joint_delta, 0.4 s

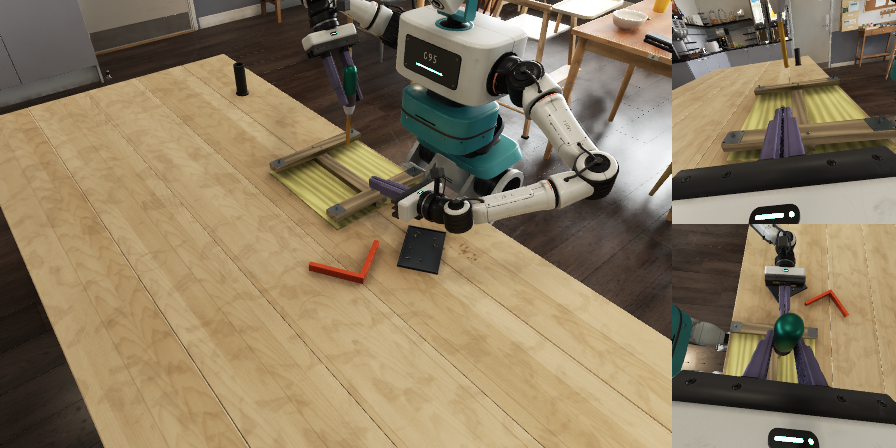R joints 124 33 -98 96 -45 66 154, 431 12 277, 2 58 -81, 100 -5 -1, 32. L joints 56 67 -75 100 -18 52 -100, 438 126 90, 7 -98 -18, -100 -7 0, 2. Torso joints 224. Base. Camera 1138 889 839, -46 -61 -65, -80 60 -1

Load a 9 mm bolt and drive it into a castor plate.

R449353521386503474451468 L500500500501500500500498 B500500500
